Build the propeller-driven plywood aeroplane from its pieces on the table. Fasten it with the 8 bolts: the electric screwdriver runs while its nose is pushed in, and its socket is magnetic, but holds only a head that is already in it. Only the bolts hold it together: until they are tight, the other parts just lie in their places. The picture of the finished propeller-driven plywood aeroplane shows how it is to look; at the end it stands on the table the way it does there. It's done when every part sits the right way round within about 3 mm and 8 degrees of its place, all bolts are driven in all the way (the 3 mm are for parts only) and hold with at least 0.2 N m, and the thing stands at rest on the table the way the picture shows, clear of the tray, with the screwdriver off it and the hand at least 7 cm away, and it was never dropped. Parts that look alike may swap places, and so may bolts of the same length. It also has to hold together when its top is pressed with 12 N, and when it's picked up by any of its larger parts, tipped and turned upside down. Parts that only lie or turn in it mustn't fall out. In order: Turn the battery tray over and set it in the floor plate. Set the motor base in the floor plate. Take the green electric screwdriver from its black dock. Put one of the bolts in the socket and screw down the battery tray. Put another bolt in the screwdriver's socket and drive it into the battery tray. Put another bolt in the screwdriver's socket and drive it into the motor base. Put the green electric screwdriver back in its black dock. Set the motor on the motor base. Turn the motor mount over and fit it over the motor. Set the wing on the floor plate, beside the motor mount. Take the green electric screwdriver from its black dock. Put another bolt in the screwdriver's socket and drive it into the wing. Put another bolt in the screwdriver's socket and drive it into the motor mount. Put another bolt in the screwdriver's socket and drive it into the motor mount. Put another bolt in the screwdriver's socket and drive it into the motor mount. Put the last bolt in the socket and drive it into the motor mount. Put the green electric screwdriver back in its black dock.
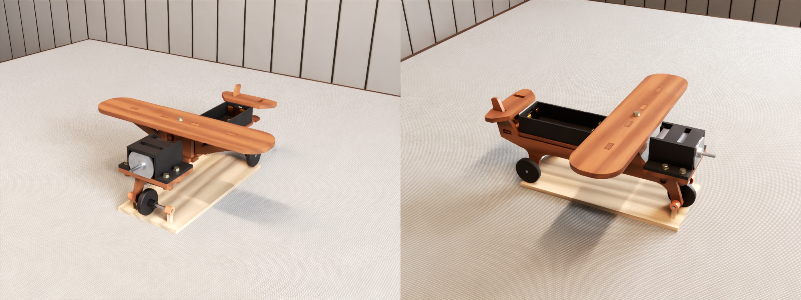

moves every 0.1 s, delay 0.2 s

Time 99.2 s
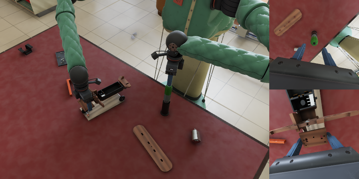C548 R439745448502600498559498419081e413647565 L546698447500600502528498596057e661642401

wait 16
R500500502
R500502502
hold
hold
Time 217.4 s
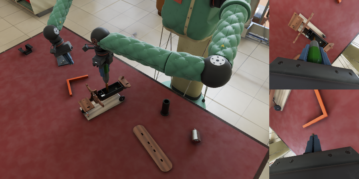C548 R409742523539590479408536482003e414662657 L466707467501600501549499587033e577644409

R526487463487486495500e495514470
R526487462486486495500
R525487463486487495500
R525487462485488495500
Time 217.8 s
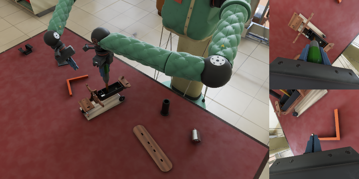C548 R420737506552581472418537455003e412668646 L466707468500600501549499587033e577644409

R525485462484488496500
R525485463484488497500
R526486463484489496500e500519465
R524489463484490496500 L502502500
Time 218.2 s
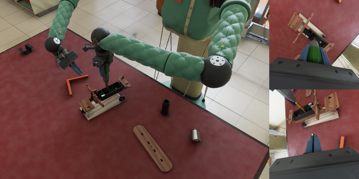C548 R431731489563570466432529433003e411675634 L466707468500600501549499587033e577644409

R523491462484490497500
R523493461483490497500
R522495462483491497500
R519499469486493498500
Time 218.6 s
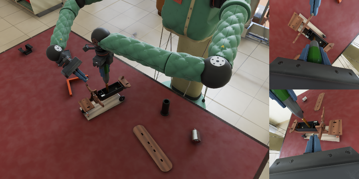C548 R441727472573557462445514417003e412683621 L466708468500600501549499587033e577645409

R514501479490496499500 L501502501
R509503489494498499500
R505505496
R502503500
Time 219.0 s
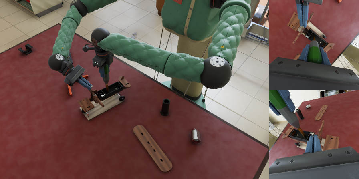C548 R448727460578547459454499411003e415692609 L466708468501600501549499587033e577645409

R502502501 L501502500
R502502500
R501501500 L502502500
R501500501
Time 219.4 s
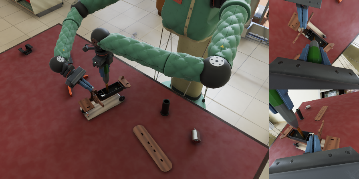C548 R449729460578547459454499411003e416694608 L466708468501600501549499587033e577645409

R501500501 L502502500
hold
L502503500
hold
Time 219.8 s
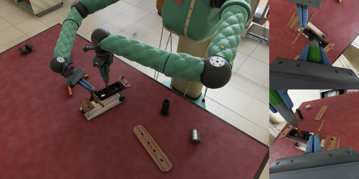C548 R449730460578546459454498411003e416694608 L466708468500600501549499587033e577645409

hold
hold
hold
hold
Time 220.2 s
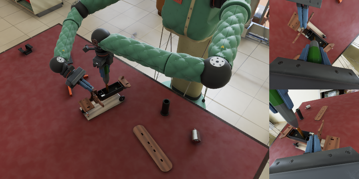C548 R449730460578546459454498411003e416694608 L466708468500600501548499588033e577645409

hold
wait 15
L502500500
L502498500
L501496500
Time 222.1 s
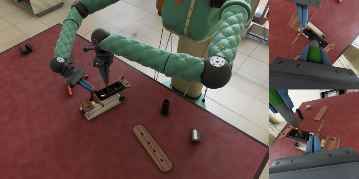C548 R449730460578546459454498411003e416694608 L466708468500600501549499587033e577645409

L501494500
R500500501 L501492501
L501485501
L501479500
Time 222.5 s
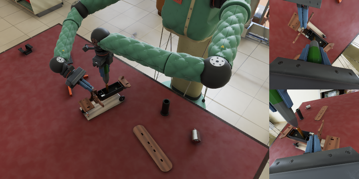C548 R449730460579546459454499411003e416695608 L466707467501600501549499587033e577644409

R502499501 L502472498
R502498501 L503464498
R502493501 L502460500
R501488502499500500500 L500461503
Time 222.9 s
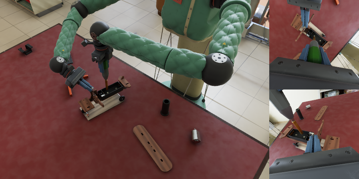C548 R448730460578547459454499411003e416694609 L466698467500600501549499587033e577640409

R500486508499500499500 L494468510
R499488515498500497500 L487478517
R496493524497501494500e502503518 L480488525
R494499532496501492500 L475492531
